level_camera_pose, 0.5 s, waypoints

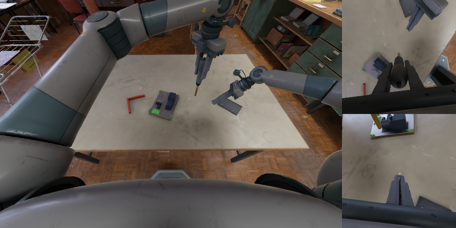R 279 572 466, -60 80 0, 37 28 88, 2. L 141 356 464, 0 100 0, 56 0 -83, 34. Base. Head -1 56. Camera 651, 0 84 55, 100 0 0
R570643367440580500537528588002 L535589366500600500556500417034 B500500500 E500500

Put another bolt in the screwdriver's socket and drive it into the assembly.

R553641366419558507518514597005 L538592366500600500554500416024 E499500
